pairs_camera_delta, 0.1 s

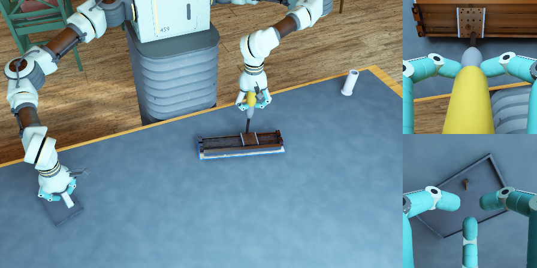R -430 205 1099, 0 68 73, -36 68 -64, 25, tips 0 -21 132, 18 10 133, -18 11 132. L 172 -98 1197, 5 69 72, -81 45 -38, 24, tips 0 21 131, 15 -9 132, -18 -10 131. Base. Camera 986, 0 -68 -73

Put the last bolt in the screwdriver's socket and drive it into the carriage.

R: position x=+0 y=+0 z=+0 grip=-1 thumb thumb_x=+0 thumb_y=+1 thumb_z=+0 index index_x=+0 index_y=+0 index_z=+0 middle middle_x=+0 middle_y=-1 middle_z=+0 | L: position x=+0 y=+2 z=+3 rotation rx=+0.0 ry=+0.1 rz=+0.0 grip=-14 thumb thumb_x=+1 thumb_y=-14 thumb_z=-10 index index_x=-19 index_y=+11 index_z=-15 middle middle_x=+17 middle_y=+9 middle_z=-13 | base forward=+0 left=+0 turn_left=+0.0
